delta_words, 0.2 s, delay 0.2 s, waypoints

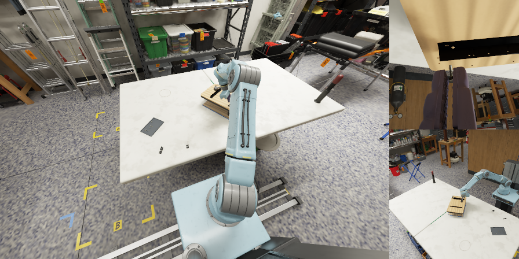R 239 566 710, 39 90 -20, 48 -2 87, 6. Base. Camera 709, 0 78 62, 100 0 0

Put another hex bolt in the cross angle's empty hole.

R down 3 near 1 tipaway 0 open 1 B500500500
